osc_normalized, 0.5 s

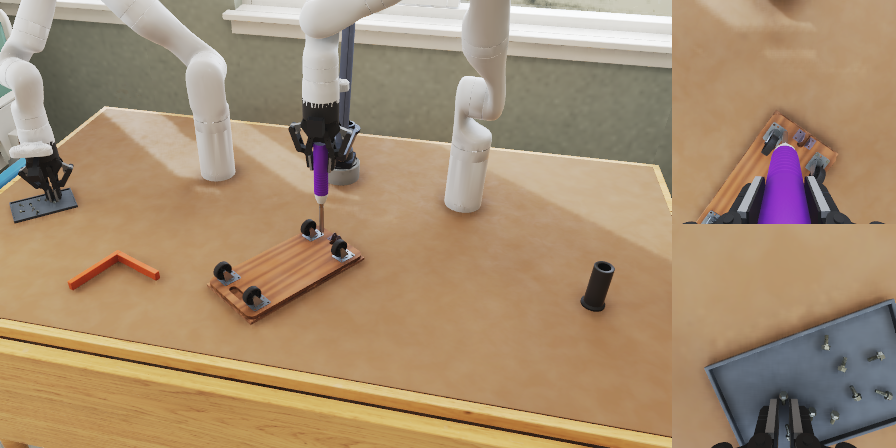R 288 -679 28, 0 0 -100, 38 -93 0, 8. L 293 18 211, 0 -1 -100, 0 100 -1, 36. Camera 1430 303 868, -80 -18 -57, -22 98 0

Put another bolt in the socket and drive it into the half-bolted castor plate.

[0.000, 0.000, 0.000, 0.000, 0.000, 0.000, 0.79, 0.002, -0.009, -0.008, 0.000, 0.000, 0.000, 0.37]
